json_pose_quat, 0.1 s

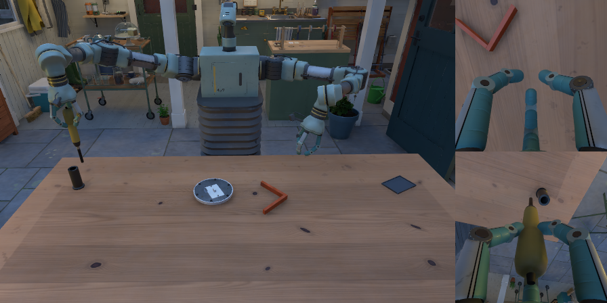R 484 -594 1055, -3 -1 -100, -26 -97 2, 22, tips 0 -20 145, 17 9 145, -16 9 146. L 447 288 900, 12 -32 -94, -94 -34 0, 26, tips 0 21 146, 18 -10 147, -18 -10 146. Base. Camera 1532 -4 1545, -86 -1 -51, 0 100 -1
{"right": {"position": [0.484, -0.594, 1.055], "rotation": [0.007, 0.991, -0.130, -0.014], "gripper": 0.022, "thumb": [0.000, -0.020, 0.145], "index": [0.017, 0.009, 0.145], "middle": [-0.016, 0.009, 0.146]}, "left": {"position": [0.447, 0.288, 0.900], "rotation": [0.097, 0.806, -0.566, 0.143], "gripper": 0.026, "thumb": [0.000, 0.021, 0.146], "index": [0.018, -0.010, 0.147], "middle": [-0.018, -0.010, 0.146]}, "base": [0.000, 0.000, 0.000]}

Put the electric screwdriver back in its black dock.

{"right": {"position": [0.484, -0.591, 1.058], "rotation": [0.006, 0.991, -0.130, -0.014], "gripper": 0.007, "thumb": [0.002, 0.009, 0.127], "index": [-0.016, -0.014, 0.116], "middle": [0.012, -0.008, 0.126]}, "left": {"position": [0.447, 0.290, 0.900], "rotation": [0.098, 0.806, -0.566, 0.143], "index": [0.018, -0.011, 0.147], "middle": [-0.018, -0.011, 0.146]}, "base": [0.000, -0.004, 0.000]}
